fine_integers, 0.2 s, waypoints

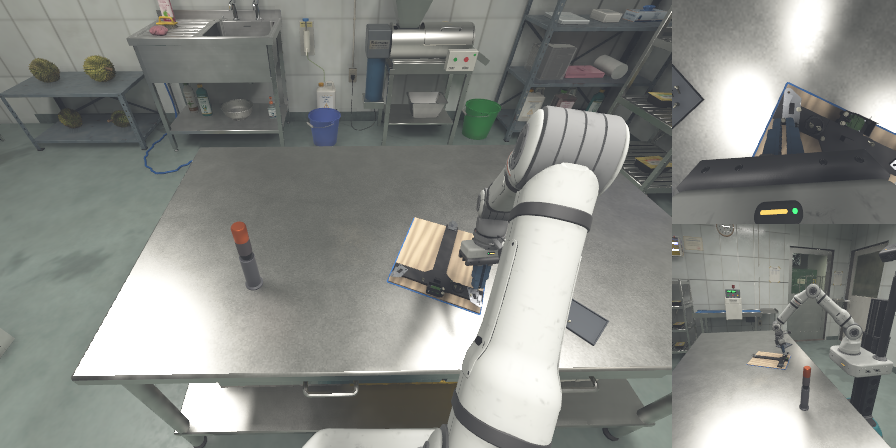R 515 -215 44, -28 -3 -96, -10 99 0, 6. Base. Head 0 43. Camera 6 151 731, 73 1 -69, 1 -100 0
51519,-21492,4414,1447,-28576,183,616,0,0,0,81,7555

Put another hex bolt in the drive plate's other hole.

51445,-21494,3998,1396,-28631,169,375,-10,0,0,166,7557
